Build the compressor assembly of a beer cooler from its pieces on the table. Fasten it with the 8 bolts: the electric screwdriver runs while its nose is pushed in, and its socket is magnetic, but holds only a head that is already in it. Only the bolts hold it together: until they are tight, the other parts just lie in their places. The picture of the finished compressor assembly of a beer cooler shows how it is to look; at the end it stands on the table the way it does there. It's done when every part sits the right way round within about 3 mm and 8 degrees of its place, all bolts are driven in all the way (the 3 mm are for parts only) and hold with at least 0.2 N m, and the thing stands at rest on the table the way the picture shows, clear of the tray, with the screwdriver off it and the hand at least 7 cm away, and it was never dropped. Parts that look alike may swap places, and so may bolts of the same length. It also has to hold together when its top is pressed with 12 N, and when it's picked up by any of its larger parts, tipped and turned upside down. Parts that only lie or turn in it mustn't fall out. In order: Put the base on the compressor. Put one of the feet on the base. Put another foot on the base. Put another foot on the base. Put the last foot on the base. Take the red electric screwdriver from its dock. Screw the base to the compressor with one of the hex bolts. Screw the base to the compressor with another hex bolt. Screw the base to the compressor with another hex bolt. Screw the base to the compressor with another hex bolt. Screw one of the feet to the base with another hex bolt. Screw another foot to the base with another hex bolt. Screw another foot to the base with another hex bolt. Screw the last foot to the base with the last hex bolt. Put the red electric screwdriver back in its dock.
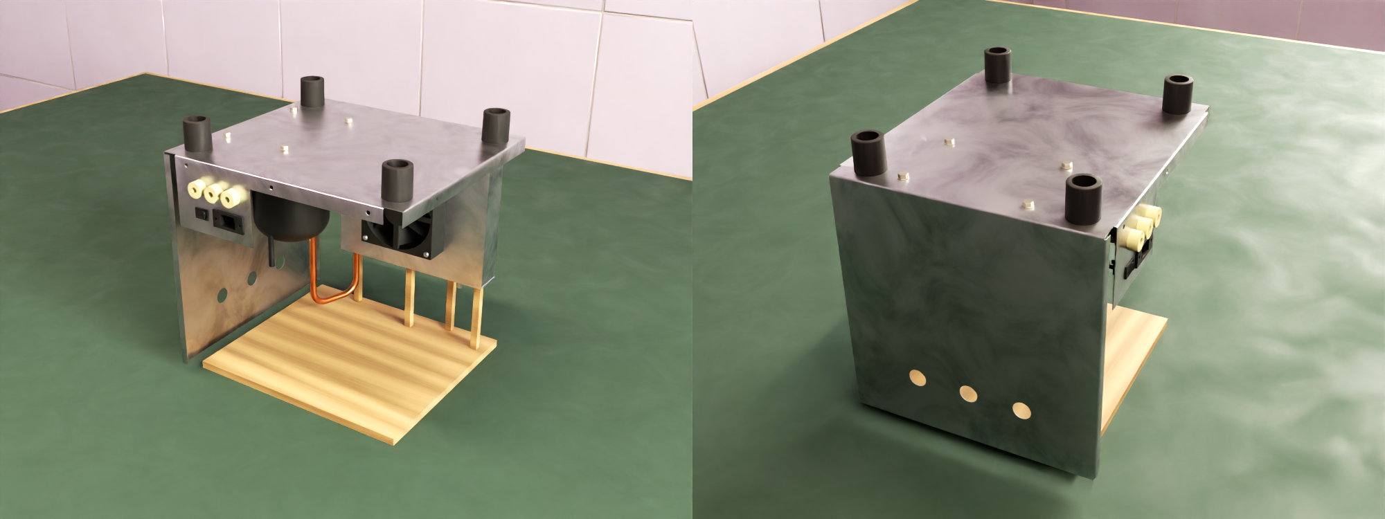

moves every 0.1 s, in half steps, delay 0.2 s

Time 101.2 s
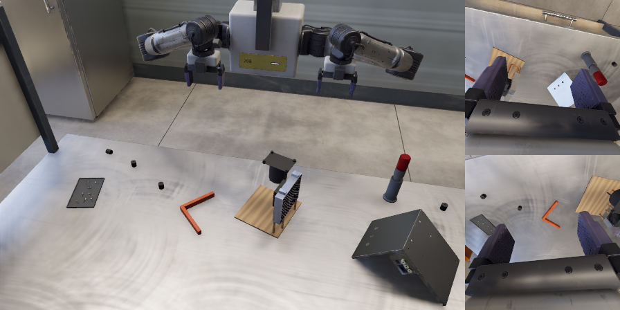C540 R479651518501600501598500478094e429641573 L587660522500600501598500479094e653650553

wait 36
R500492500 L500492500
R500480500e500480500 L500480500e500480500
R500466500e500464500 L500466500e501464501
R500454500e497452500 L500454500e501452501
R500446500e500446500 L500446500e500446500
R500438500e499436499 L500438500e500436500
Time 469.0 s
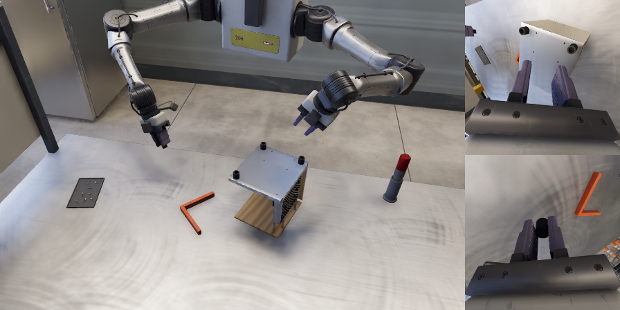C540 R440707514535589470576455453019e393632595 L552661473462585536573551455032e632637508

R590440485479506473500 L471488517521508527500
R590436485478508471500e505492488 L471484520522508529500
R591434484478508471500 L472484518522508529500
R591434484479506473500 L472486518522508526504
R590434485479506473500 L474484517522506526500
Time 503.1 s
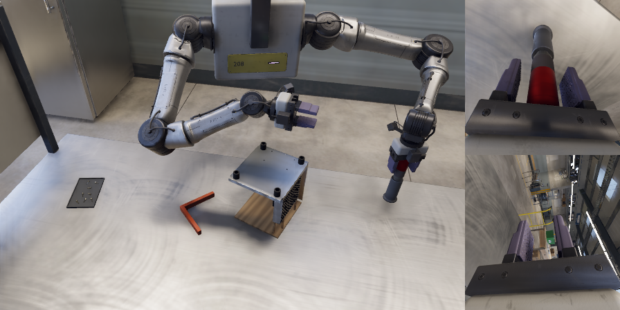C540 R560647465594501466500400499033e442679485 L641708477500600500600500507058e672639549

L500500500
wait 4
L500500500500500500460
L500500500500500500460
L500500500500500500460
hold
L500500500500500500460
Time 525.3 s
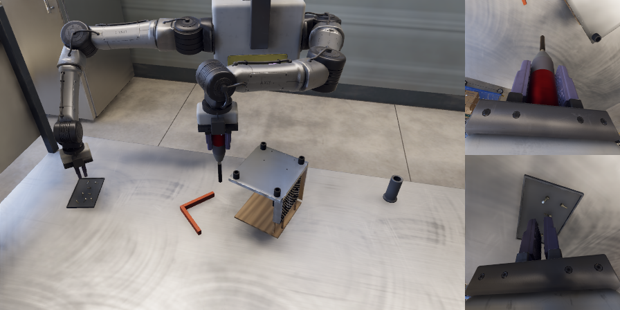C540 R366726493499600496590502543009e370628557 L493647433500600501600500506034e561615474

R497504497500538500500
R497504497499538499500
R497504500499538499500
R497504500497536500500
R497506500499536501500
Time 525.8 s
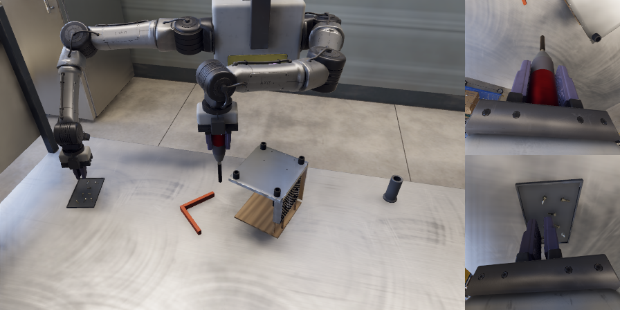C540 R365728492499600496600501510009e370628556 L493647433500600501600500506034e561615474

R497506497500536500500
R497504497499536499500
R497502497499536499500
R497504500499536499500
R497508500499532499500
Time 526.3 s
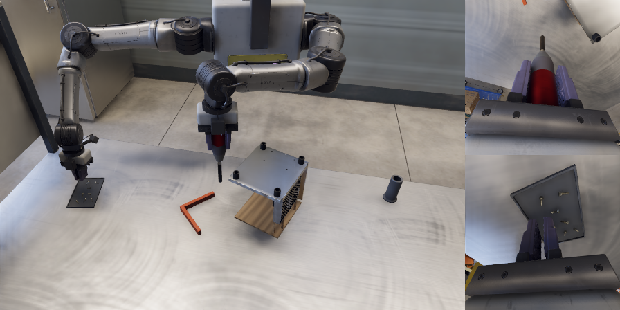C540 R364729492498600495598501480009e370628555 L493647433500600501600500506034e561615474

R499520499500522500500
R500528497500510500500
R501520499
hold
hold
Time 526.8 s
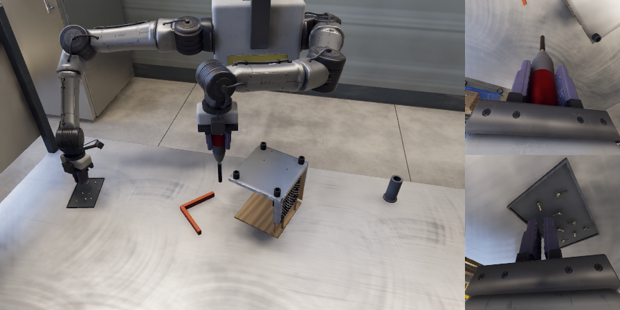C540 R364733492497600495590500457009e370629552 L493647433500600501600500506034e561615474

hold
hold
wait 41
R499506499
R499514499
R500518500
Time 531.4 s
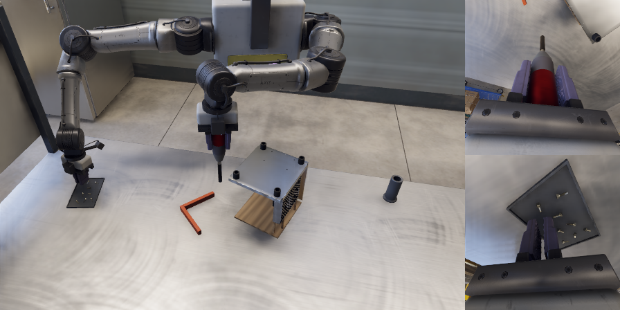C540 R364734492498600495590500457009e370629552 L493647433500600501600500506034e561615474

R500518500
R499518501
R499516501
R500512500
R499508499
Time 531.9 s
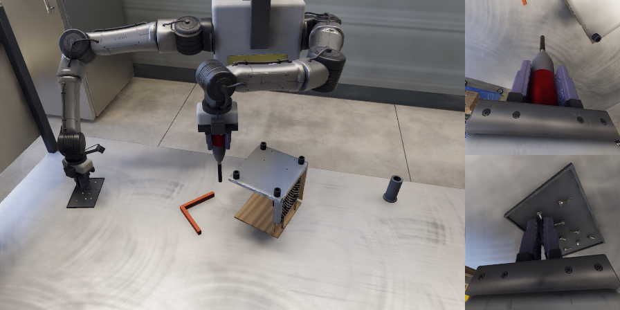C540 R363738492498600495590500457009e370631548 L493647433500600501600500506034e561615474

R500506497
R500504500
R500504500
hold
hold
hold
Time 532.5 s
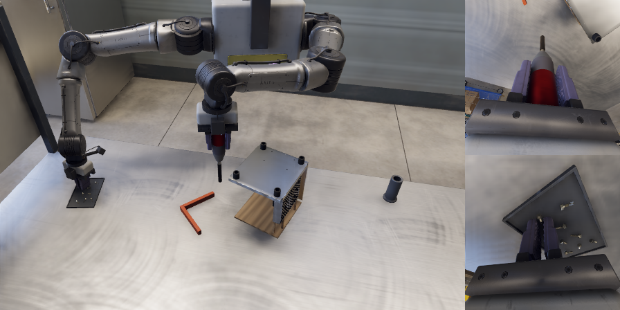C540 R363740492498600495590500457009e371632547 L493647433500600501600500506034e561615474

hold
hold
hold
hold
R500502500500500500491
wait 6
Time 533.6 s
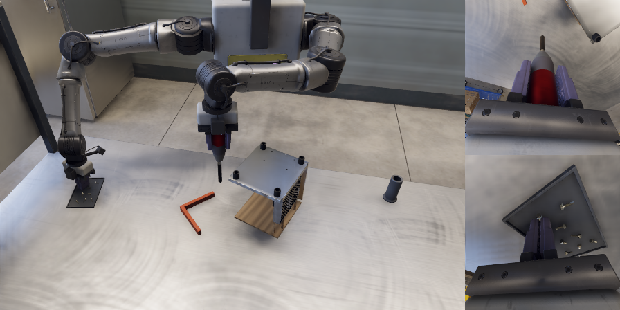C540 R363740492498600495590500457001e371632547 L493647433500600501600500506034e561615474

hold
hold
hold
hold
hold
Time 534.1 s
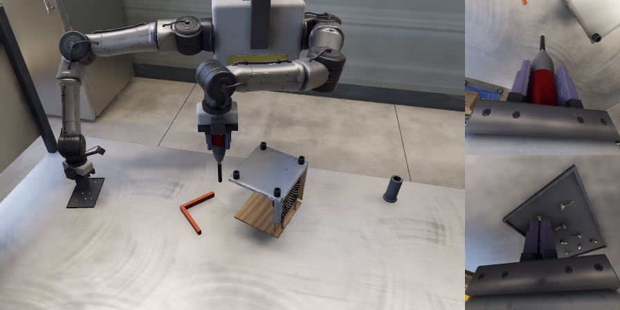C540 R363740492498600495590500457001e371632547 L493647433500600501600500506034e561615474

hold
hold
hold
hold
hold
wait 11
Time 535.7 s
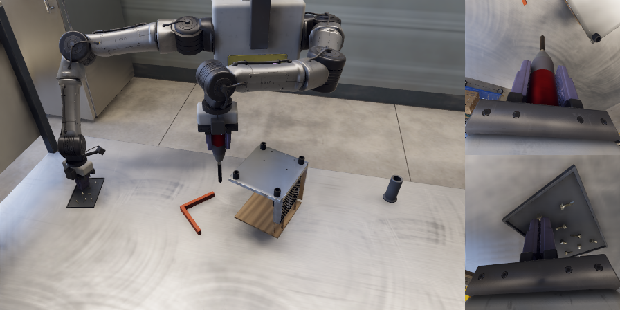C540 R363740492498600495590500457002e371632547 L493647433500600501600500506034e561615474

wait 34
R504490498500502500500 L501506499
R511468497501502499500 L504520496497500500500
R536458484508506491500 L503520494
R568466470516510482500 L500508497499500501500
R593472458520514478500e507502454 L500500497
R603470454522514477500 L503498497
R604470455522514477500
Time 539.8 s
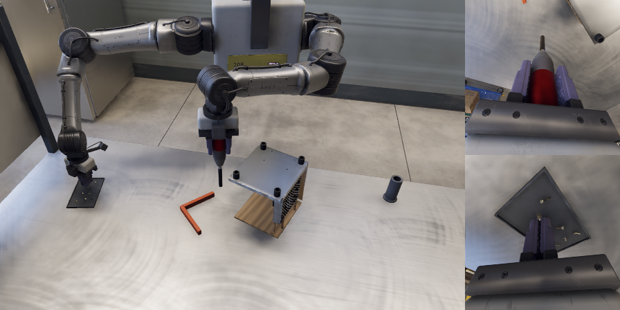C540 R371733489504600501588497453002e371631547 L493650432500600500600500506034e562617473

R602472458522514477500
R602470458520516475500
R600470454520516475500e519508438
R597468451522514477500
R597466451522514477500
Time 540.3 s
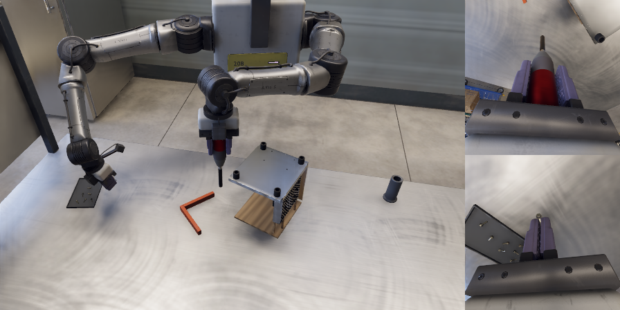C540 R398726477527595518579489440002e373633533 L493650432499600500600501506034e562617473

R599468452522514477500
R599472455522514477500
R599470455522516477500e533512438
R600470454520516475500
R599466452520516475500
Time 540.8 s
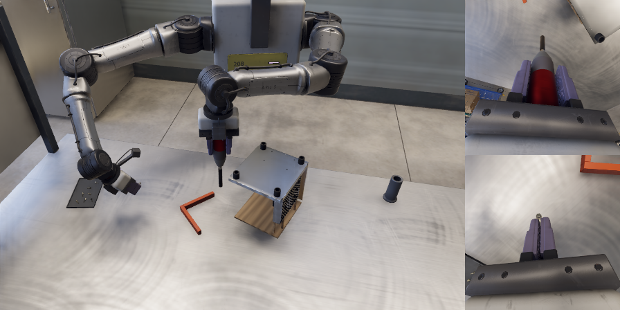C540 R423718464549582530568486428002e380636516 L493650432499600500600501506034e562617473

R597466454522514477500
R599466452522514477500
R597466451522516477500e549518447
R597466448522516477500e549526453
R600468448519516477500e551546463
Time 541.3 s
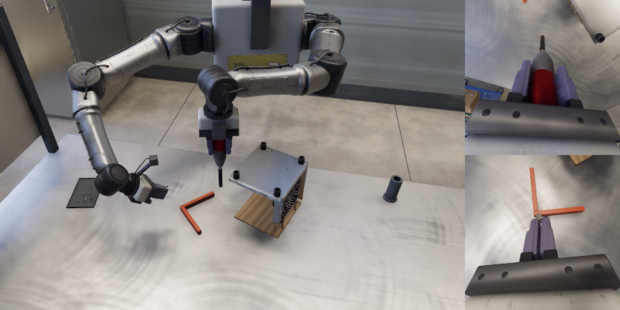C540 R449709451570562536554488417002e391640501 L493650432499600500600501506034e562617473

R600470451519516477500e551562471
R597468451520516478500e556564475
R592470451520514478500e559568478
R589466457519514477500e559566484
R572468472515512481500e545552493
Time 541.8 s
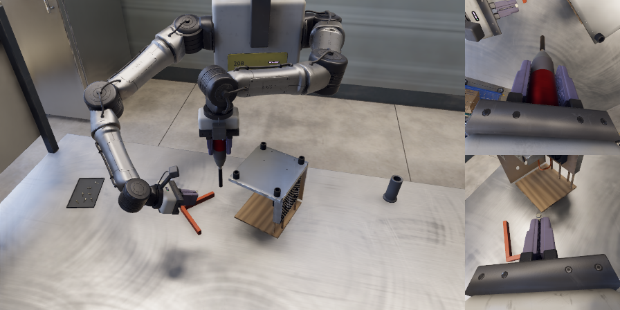C540 R475701438585538535540495408002e405652491 L493650432499600500600501506034e562617473

R549470488510508490500e525532499
R525478496
hold
hold
hold
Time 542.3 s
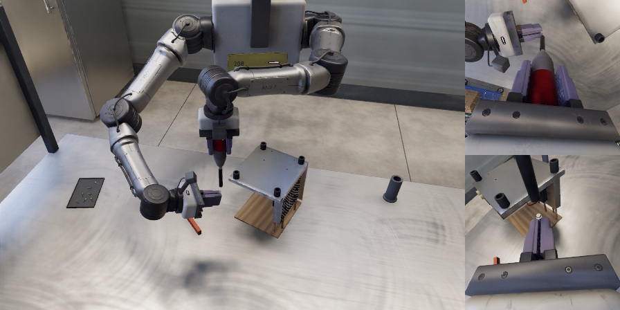C540 R491693431592523531532501405002e414663488 L493650432499600500600501506034e562617473

hold
hold
R500500500
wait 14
R501492499e499506501
R501482499
R500478500e497502503
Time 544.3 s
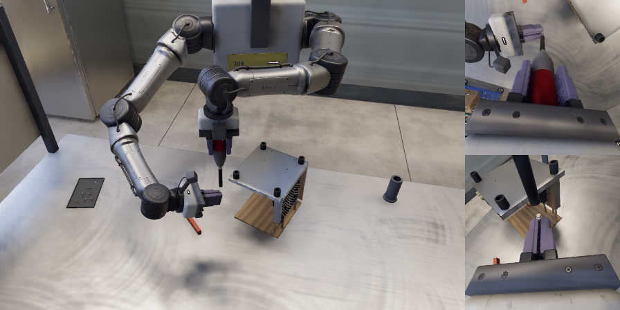C540 R492693431592523531532501405002e414663488 L493650432499600500600501506034e562617473

R499478499
R500486500
hold
R500496500
hold
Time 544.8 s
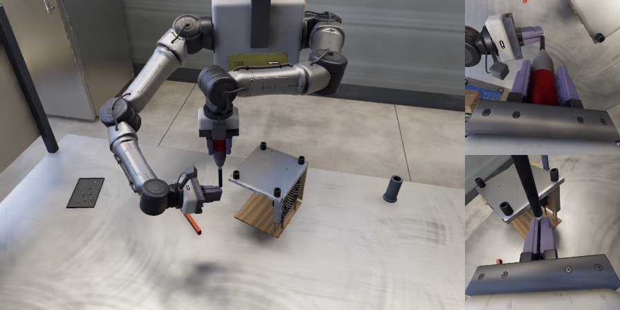C540 R492688431592523531532501405002e414663489 L493650432499600500600501506034e562617473

R499498499
R497498497
R498498496
R501500496
R506500497
hold
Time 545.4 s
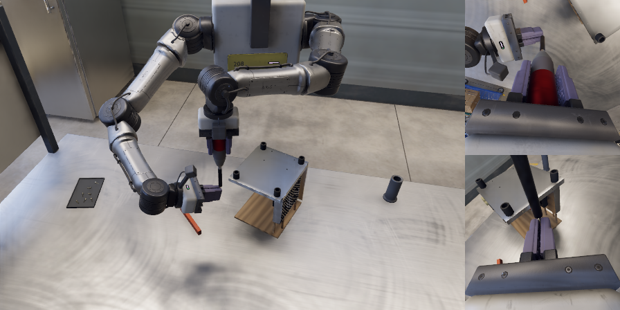C540 R492688431592523531532501405002e414663489 L493650432499600500600501506034e562617473

R503498503
R499498504
R497498503
R496498502
R499498499
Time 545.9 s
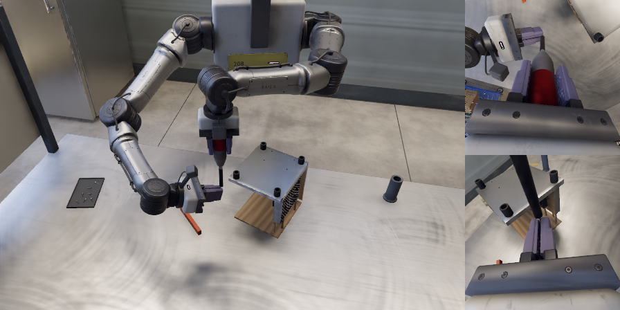C540 R492688431592523531532501405002e414663489 L493650432500600500600500506034e562616473

hold
hold
hold
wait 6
L500500500500504500500
L500500500500516500500
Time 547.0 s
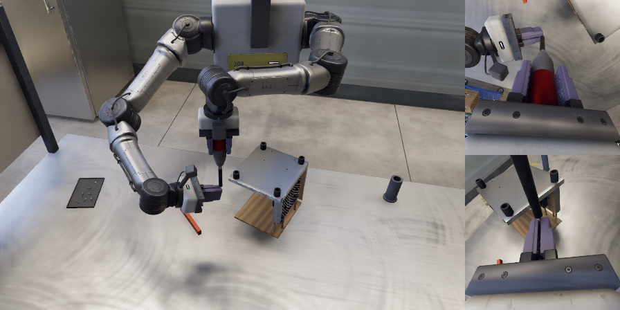C540 R492688431592523531532501405002e413663489 L493650432499600500600501506034e562617473

L501502501499520499500
hold
L500502500500504500500
hold
hold
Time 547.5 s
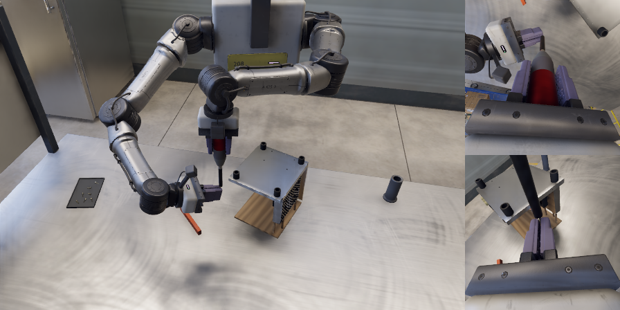C540 R492688431592523531532501405002e413663489 L493650432499600499600501496034e563617473

L500500500
hold
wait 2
L500500500501510499500
L500502500501520499500
L500502500501518499500
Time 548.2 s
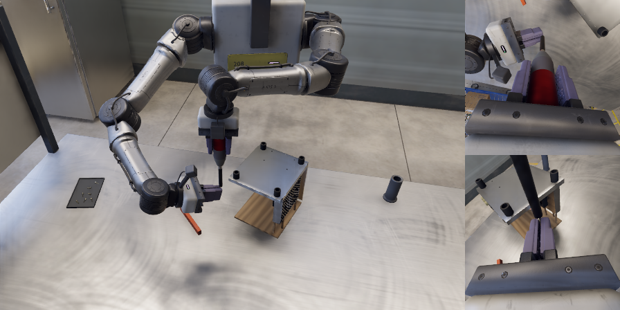C540 R492688431592523531532501405002e413663489 L493650432499600500600501495034e563617473

hold
hold
L500500500500500500500
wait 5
L500502500500508500500
L500502500500518500500
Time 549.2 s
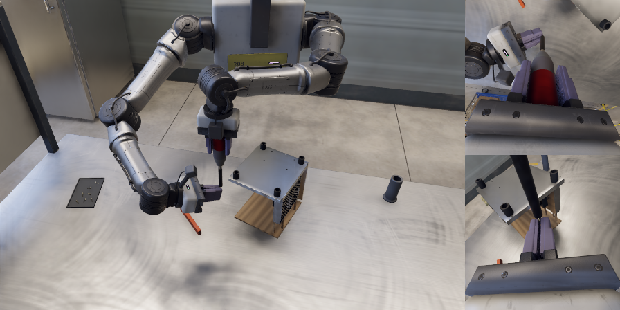C540 R492688431592523531532501405002e413663489 L493650432499600500599501486034e562617473

L500502500501518499500
hold
hold
hold
L500500500500500500500
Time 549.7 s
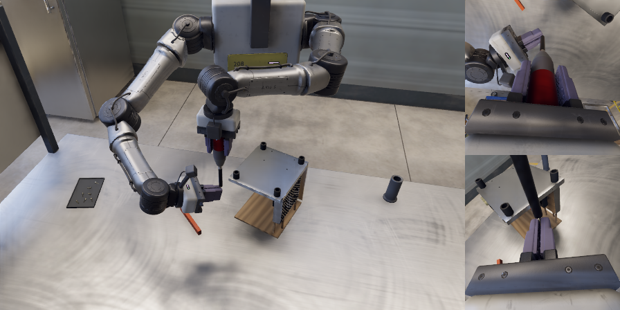C540 R492688431592523531532501405002e413663489 L493650432500600500597500476034e562617473

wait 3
L500502500500502500500
L500502500500512500500
L500502500500520500500
L500500500500516500500
hold
hold
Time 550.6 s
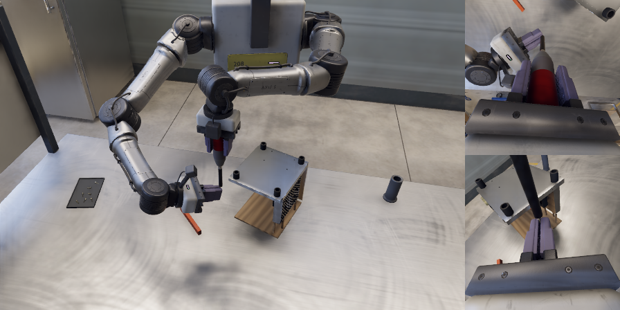C540 R492688431592523531532501405001e413663489 L493650432500600500595500468034e562617473

hold
hold
hold
hold
hold
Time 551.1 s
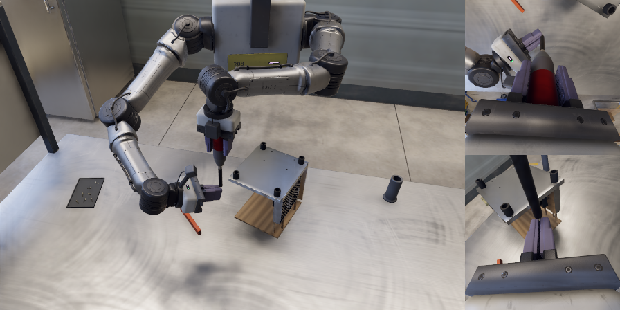C540 R492688431592523531532501405001e413663489 L493650432499600500594500466034e562617473

hold
L500500500501496499500
hold
L501500501500498500500
hold
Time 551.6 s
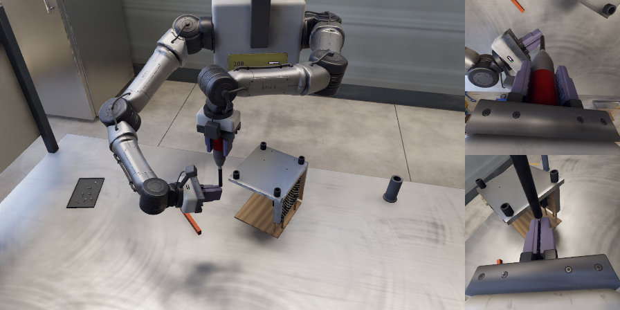C540 R492688431592523531532501405002e413663489 L493650432500600500594500467034e562617473

R500502497
R501502496
R503502494
R501500496
hold
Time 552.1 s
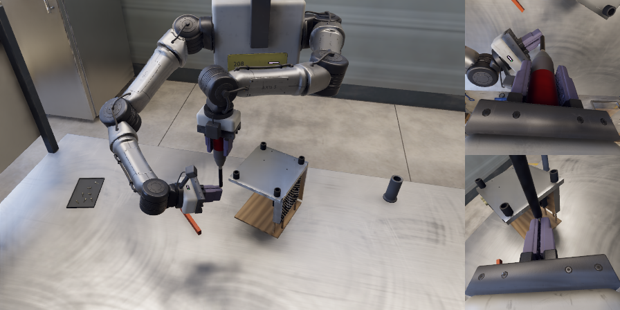C540 R492688431592523531532501405002e414663489 L494650432500600499595500468034e563617473

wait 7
R500500500
R500502506
R499502507
R499498504
R500494500
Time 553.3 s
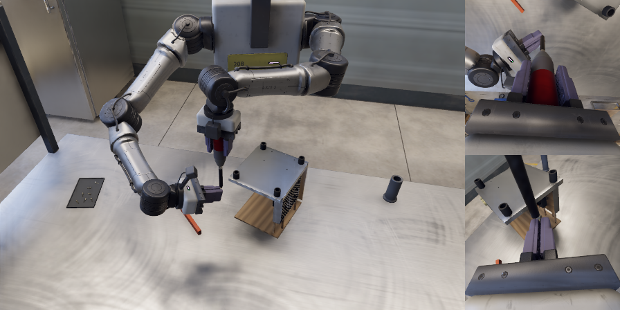C540 R492688431592523531532501405002e414664489 L494650432500600500595500468034e563617473

hold
R500498500
R499498501
R497498500
R498498496
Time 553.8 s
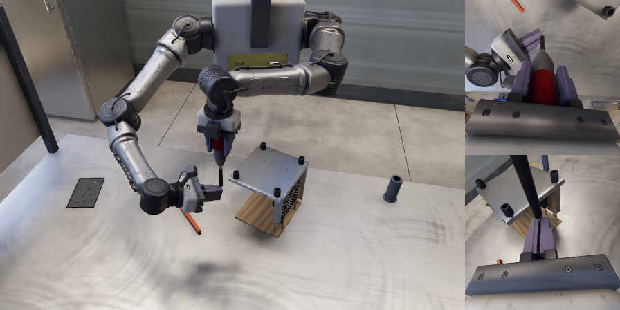C540 R492688431592523531532501405002e413663489 L494650432500600500595500468034e563617473

R501498496
R504498498
R504498501 L500500500
R503498503
R499498504
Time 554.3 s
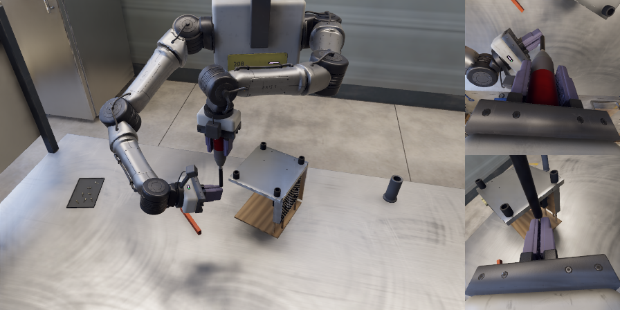C540 R492688431592523531532501405002e414663489 L494650432500600499595500468034e563617473

R496498502
hold
R500498497
hold
hold
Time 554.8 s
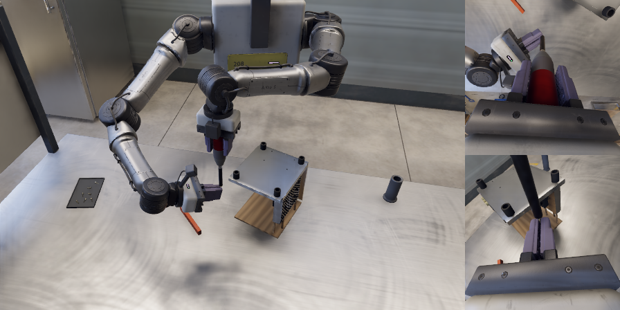C540 R492688432592523531532501405002e413663489 L493650432500600500595500468034e562617473

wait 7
L499500499500508500500
L499500499500520500500e499494501
L499500499499518499500
hold
hold
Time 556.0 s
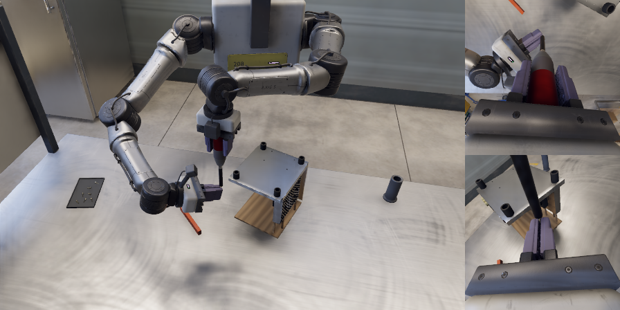C540 R492688431592523531532501405002e413664489 L493650432500600500592500461034e562617473

hold
R500500500
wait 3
L501500499499504501500
L501500499500514500500
L499500499500520500500
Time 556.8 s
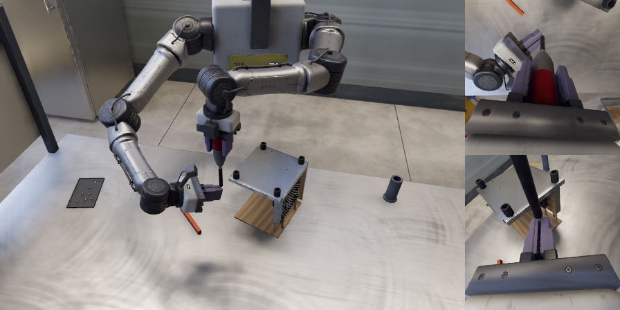C540 R492688431592523531532501405002e413664489 L493650432500600500591500458034e562616473

L499500499499514499500
hold
hold
hold
hold
hold
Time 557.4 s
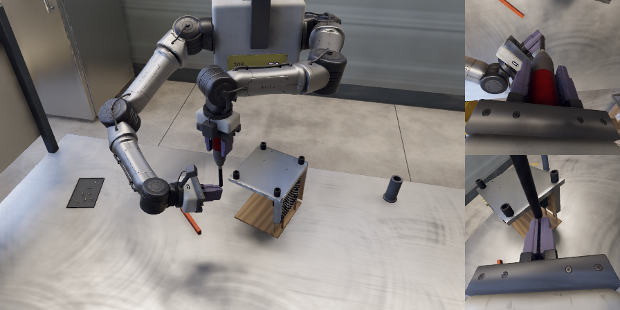C540 R492688431592523531532501405002e413664489 L493650432500600500586500449034e562616473

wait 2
L500500500499508501500
L500500500500518500500
L499500499500518500500
L499500499500510500500
hold
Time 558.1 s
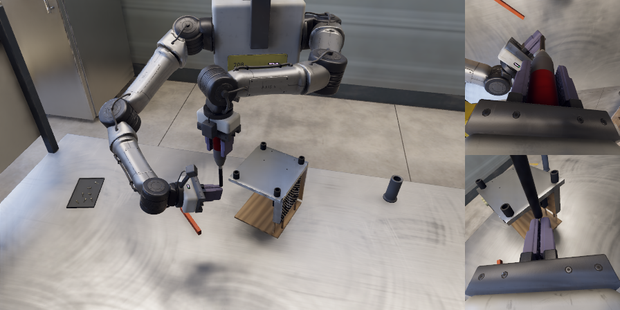C540 R492688431592523531532501405002e413664489 L494650432500600500583500444034e562617473

hold
hold
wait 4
L500500500499510501500
L500500500499520501500
L500500500500518500500
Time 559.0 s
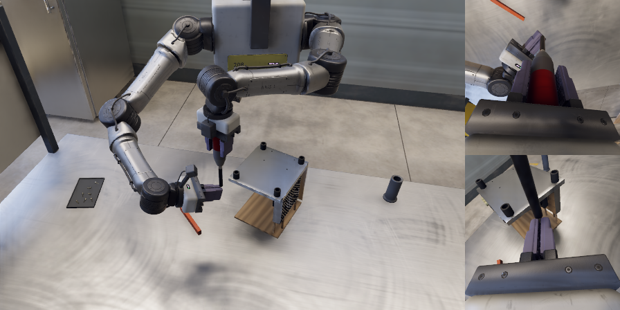C540 R492688431592523531532501405002e413664489 L493650432500600500580500440034e562617473

hold
hold
hold
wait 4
L500500497500506500500
L500500497500516500500
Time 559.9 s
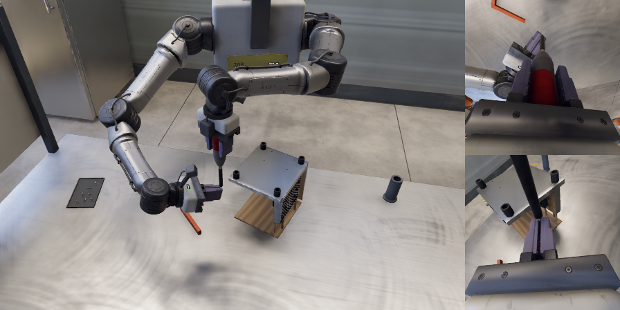C540 R492688431592523531532501405002e413664489 L493650432500600500573500432034e562617473

L500500500499520499500
L500498500
hold
hold
L501498499499500501500
